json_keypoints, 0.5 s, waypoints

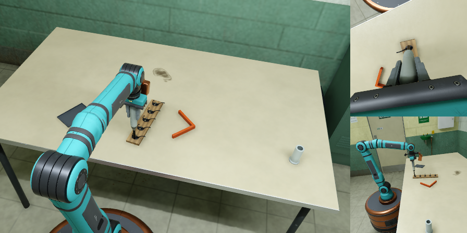R 452 163 165, 0 0 -100, -30 95 0, 30. Base. Camera -300 -555 1199, 59 39 -71, 60 -80 5
{"arm": {"points": [451.7, 162.8, 285.5, 459.1, 139.3, 165.4, 444.3, 186.9, 165.5]}, "base": [0.0, 0.0, 0.000]}

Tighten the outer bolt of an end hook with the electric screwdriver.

{"arm": {"points": [452.4, 162.7, 286.8, 455.6, 152.9, 166.7, 449.4, 173.2, 166.8]}}
